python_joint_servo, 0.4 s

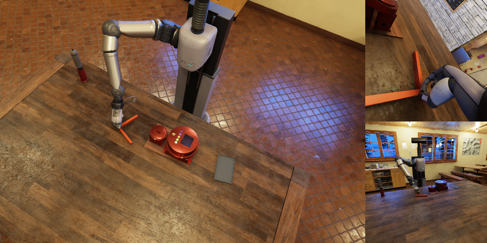R joints 113 41 23 102 12 12 -74, 521 -174 32, 3 2 -100, 91 41 4, 0, tips 15 34 90, 16 45 91, 6 37 57, -9 35 50. Torso joints 759. Base. Camera 973 336 1168, -50 -17 -85, -48 87 10
arm.servo_j([1.977, 0.713, 0.393, 1.784, 0.210, 0.216, -1.285])
arm.gripper.move(0.000)
arm.move_thumb(0.015, 0.034, 0.090)
arm.move_index(0.016, 0.045, 0.091)
arm.move_middle(0.006, 0.037, 0.057)
arm.move_ring(-0.009, 0.035, 0.050)
torso.move(0.759)
base.move(0.000, 0.000, 0.000)

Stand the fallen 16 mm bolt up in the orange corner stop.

arm.servo_j([1.955, 0.716, 0.405, 1.773, 0.201, 0.219, -1.284])
arm.move_thumb(0.015, 0.036, 0.089)
arm.move_index(0.016, 0.043, 0.090)
